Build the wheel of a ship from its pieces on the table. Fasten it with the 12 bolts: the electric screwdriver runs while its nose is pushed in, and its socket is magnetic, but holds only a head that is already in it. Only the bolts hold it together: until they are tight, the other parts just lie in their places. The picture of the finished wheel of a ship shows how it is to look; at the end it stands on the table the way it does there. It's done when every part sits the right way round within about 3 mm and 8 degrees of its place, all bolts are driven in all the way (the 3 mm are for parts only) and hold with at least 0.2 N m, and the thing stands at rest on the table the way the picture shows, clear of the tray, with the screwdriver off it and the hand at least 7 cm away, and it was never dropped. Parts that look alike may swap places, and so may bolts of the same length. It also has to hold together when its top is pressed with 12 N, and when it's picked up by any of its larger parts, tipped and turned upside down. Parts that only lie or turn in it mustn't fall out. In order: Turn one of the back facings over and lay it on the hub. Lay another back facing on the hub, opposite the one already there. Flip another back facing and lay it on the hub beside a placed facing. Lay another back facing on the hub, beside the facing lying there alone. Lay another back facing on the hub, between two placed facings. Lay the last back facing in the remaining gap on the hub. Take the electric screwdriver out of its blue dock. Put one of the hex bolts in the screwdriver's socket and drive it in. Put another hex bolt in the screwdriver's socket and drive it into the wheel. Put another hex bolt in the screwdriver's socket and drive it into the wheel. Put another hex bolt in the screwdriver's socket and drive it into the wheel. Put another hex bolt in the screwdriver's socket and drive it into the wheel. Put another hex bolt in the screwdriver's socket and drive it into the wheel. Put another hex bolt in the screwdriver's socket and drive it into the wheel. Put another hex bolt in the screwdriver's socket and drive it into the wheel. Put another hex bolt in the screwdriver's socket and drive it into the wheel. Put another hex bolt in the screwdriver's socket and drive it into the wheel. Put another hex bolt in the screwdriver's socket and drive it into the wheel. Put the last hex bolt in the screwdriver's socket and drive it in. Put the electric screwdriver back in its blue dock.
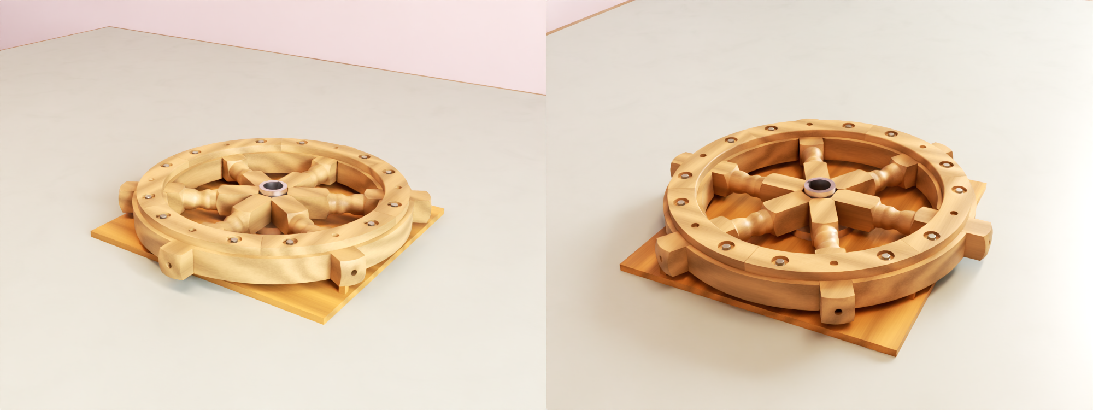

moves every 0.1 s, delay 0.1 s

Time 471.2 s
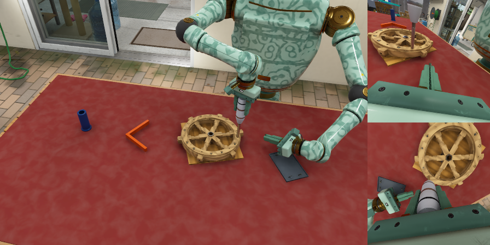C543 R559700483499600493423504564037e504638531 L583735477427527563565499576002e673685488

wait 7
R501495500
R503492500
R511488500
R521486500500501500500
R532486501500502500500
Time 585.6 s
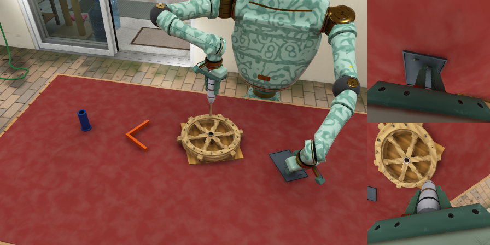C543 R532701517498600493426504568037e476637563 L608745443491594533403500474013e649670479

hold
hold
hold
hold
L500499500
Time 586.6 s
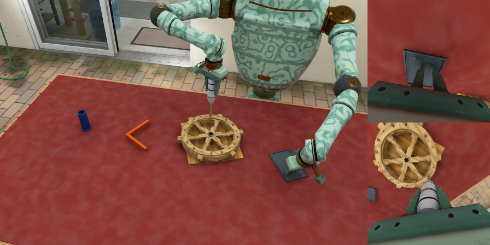C543 R532701517498600493426504568037e476637563 L608743443491594533403500474020e650670478

L498492500498490499492
L498493499498482499500
L498495498497473498500
R500503500 L498498497495464497500
L497499497495459496500
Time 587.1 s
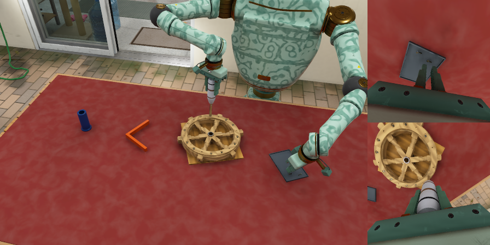C543 R532701517498600493426504568037e476638563 L606740443484596525416501445012e658671478

R500503501 L498499498496456495500e519514509
L498499498496455494500
L499500498497455494500
L499500498499457494500
L500500499500462494500e499501500
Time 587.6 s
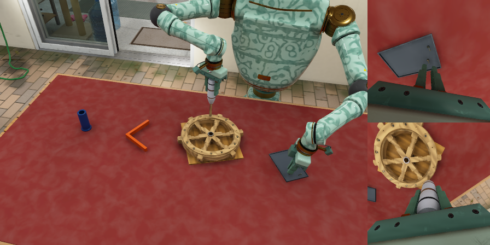C543 R532701517498600493426504568037e476638563 L602740442483599503482500402012e668677482

L499499500500469495500
R500503501 L500499500500478497500e498494497
L500499500500487498500
R499503500 L500499500500494499500
hold
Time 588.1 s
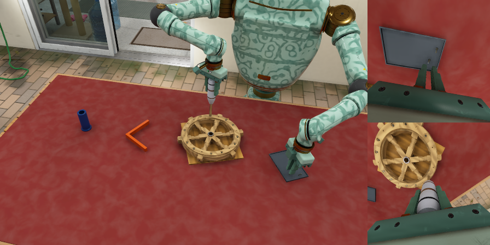C543 R532702517498600493426504567037e476637563 L601740441490599497525500403012e667676482

L500500500
hold
hold
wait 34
R500502501 L500501500
R500501501500498500500 L500502501
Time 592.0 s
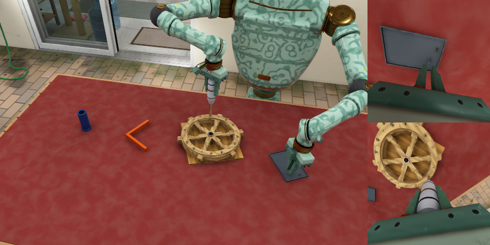C543 R532702517499600493426504568037e476638563 L601740441490599497525500403012e667676482

R500498501500497500500 L499505501
R500494501500497500500 L499508501
R501493501 L499509500
L500508500
L500506501
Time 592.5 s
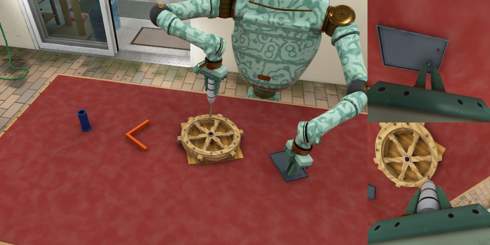C543 R532700517499600493424504565037e476637563 L601743441490599498525500403012e666677482

R500498500 L501505501
L501503501
L500502501
L500501500
hold
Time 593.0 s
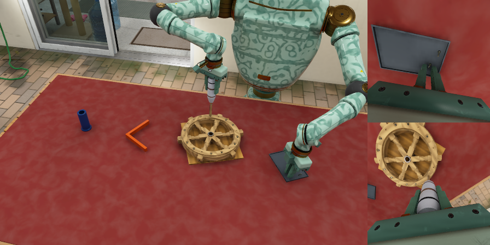C543 R532700517499600493424504565037e476636563 L601746441490599497525500403012e665678483

hold
L500500500500500500488
hold
L500500501
hold
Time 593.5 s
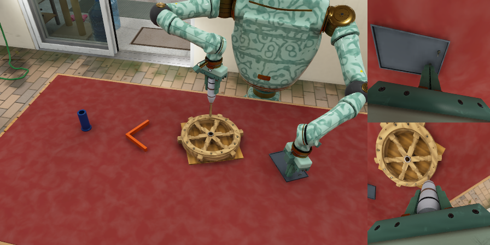C543 R532700517499600493424504565037e476636563 L601746441490599497525500403001e665678483

hold
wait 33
R501497501
R501495501 L501498500
R500493500 L501495500500501500500
R500491500 L500490501500504500500
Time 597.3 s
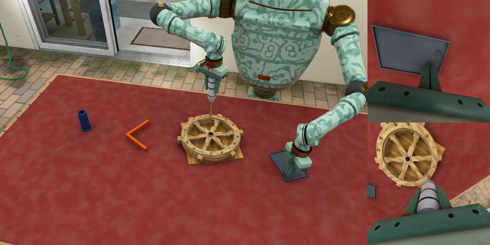C543 R532699517499600493424504565037e476636563 L601746441490599498525500403002e665678483

R500490501 L499485503500510500500
R500491501 L499479505500519499500
R500493501 L499473506500527498500
L499469508501535498500
L499469509500540497500
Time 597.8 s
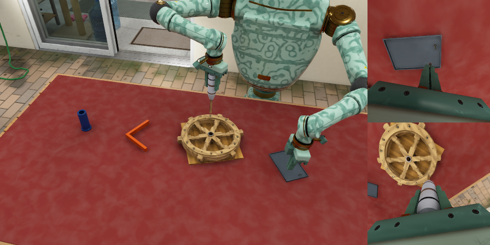C543 R532695517499600493424504565037e476634564 L601735444491600500492500400002e667673480

R501498500 L499469509499543496500
L499468509498543495500
R500498500499499500500 L498467508496543494500
L498468508495543494500
R500499501500500500500 L498469508493543495500
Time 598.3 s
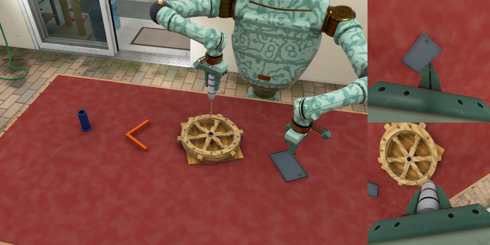C543 R532695517499600492423504564037e476634564 L603719448500600499424500435002e667659475

L497473509491543496500
R501498501 L494479512490543497500
L491485517488543498500
L489491523487542501500
L487496527486542503500
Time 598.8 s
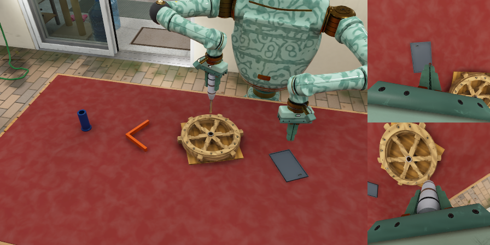C543 R532695517499600493424504564037e476634564 L602708452498598480400500509002e670648473

L486500526486543506500
L485505524486543509500
L486511520486543512500
L488517516487543515500
L490523515490543518500e537520519
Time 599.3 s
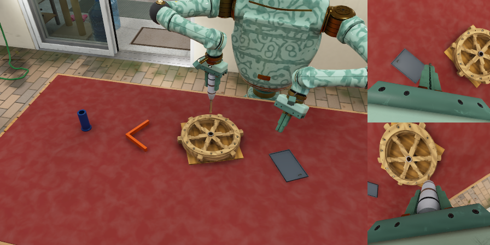C543 R532695517499600493424504564037e476634564 L594711461462588470437500578002e682651476

L492525514492540519500
L495519511495530516500
L497513507498521512500
L497511506500517510500
L497511505500516510500
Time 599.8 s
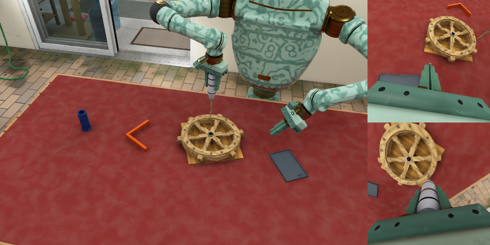C543 R532695517499600492424504564037e476634564 L588721466429570494490499599002e694658483

L498510505500516510500e499510502
L498510505500516510500
L498510506501516510500e500535513
L498508507502517510500
L499509508502517510500e492536513
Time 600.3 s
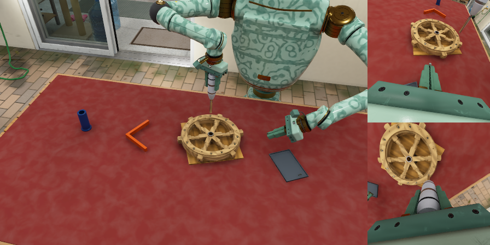C543 R532695517499600492424504564037e476634564 L586727469419557517519498598002e694666486

L498509507502517511500
L498514510505522513500
L498516513507527516500
L499513512507524514500
L499508509505517509500
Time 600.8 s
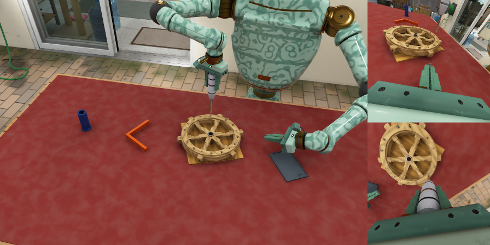C543 R532695517499600492424504564037e476634564 L583734474422533553556499583002e682682489

L500504505503509504500
hold
hold
hold
hold
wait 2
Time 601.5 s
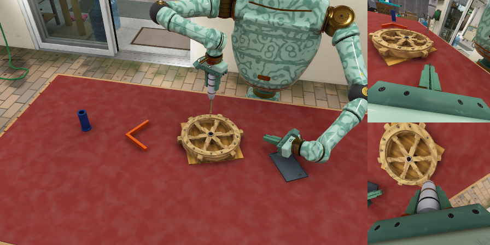C543 R532695517499600493424504564037e476634564 L583736476427527563565499576002e672685488

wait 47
R503498499
R508498496
R515497491
R523496486
R531495481500501500500
R538495477
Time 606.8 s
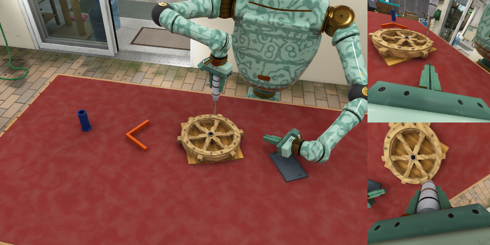C543 R538695513499600493424504564037e479634557 L583736476427527563565499576002e672685488

R542494475499501500500
R543494474e534503463
R542495473
R541495473499501500500 L500499501
R541494474
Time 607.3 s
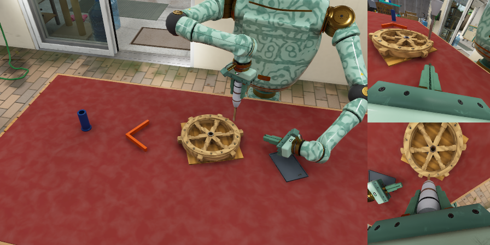C543 R559693499498600493425503566037e496634537 L583736476427527563565499576002e672685488

R542493474
R540494476499501500500
R536494478
R528495483
R519496488
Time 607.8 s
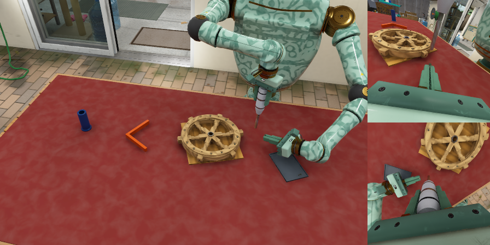C543 R580691486498600493426503567037e517633524 L583735476427527563565499576002e672685488

R511497493
hold
hold
hold
R500498500
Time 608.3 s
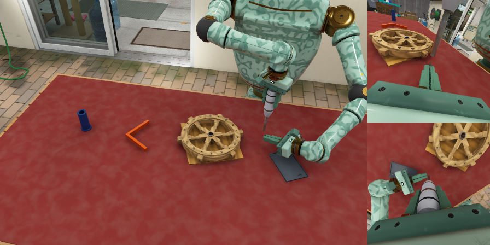C543 R585690482498600492426504567037e523632522 L583735476427527563565499576002e672685488

hold
hold
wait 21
R501499501
R502501500
R503503498
